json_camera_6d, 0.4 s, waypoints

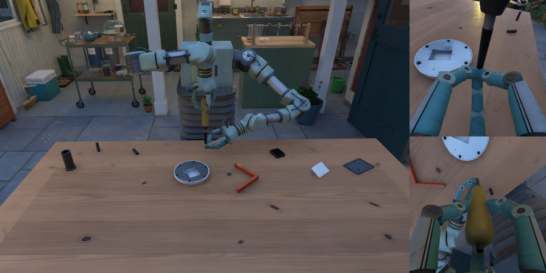R 4 -122 1226, 2 85 52, -27 -50 83, 24, tips 0 -19 145, 19 11 145, -17 10 145. L 15 39 1319, -89 44 -8, -44 -83 33, 0, tips 0 5 143, 5 0 143, -5 -4 143. Base. Camera 1545, -1 -86 -51
{"right": {"position": [0.004, -0.122, 1.226], "rotation": [-0.963, 0.156, -0.221, -0.269, -0.496, 0.825], "gripper": 0.024, "thumb": [0.000, -0.019, 0.145], "index": [0.019, 0.011, 0.145], "middle": [-0.017, 0.010, 0.145]}, "left": {"position": [0.015, 0.039, 1.319], "rotation": [-0.077, -0.334, -0.939, -0.440, -0.834, 0.333], "gripper": 0.000, "thumb": [0.000, 0.005, 0.143], "index": [0.005, 0.000, 0.143], "middle": [-0.005, -0.004, 0.143]}, "base": [0.000, 0.000, 0.000]}

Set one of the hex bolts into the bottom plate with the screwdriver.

{"right": {"position": [0.002, -0.123, 1.227], "rotation": [-0.694, 0.378, -0.613, -0.720, -0.348, 0.601], "gripper": 0.010, "thumb": [0.002, 0.010, 0.127], "index": [-0.015, -0.012, 0.118], "middle": [0.013, -0.008, 0.123]}, "left": {"position": [0.015, 0.038, 1.319], "rotation": [-0.077, -0.334, -0.939, -0.441, -0.834, 0.333], "gripper": 0.032, "thumb": [0.000, -0.017, 0.127], "index": [-0.025, 0.014, 0.115], "middle": [0.024, 0.014, 0.115]}, "base": [0.000, 0.000, 0.000]}
